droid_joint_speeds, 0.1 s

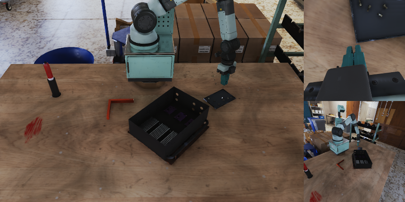R joints -99 57 -25 111 56 20 -2, 93 414 47, 7 5 -100, 57 -82 0, 6. Camera 1176 1 897, -74 1 -67, 1 100 0

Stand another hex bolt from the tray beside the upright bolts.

[0.12, 0.17, -0.08, -0.42, -0.15, 0.85, 0.46, 0.96]
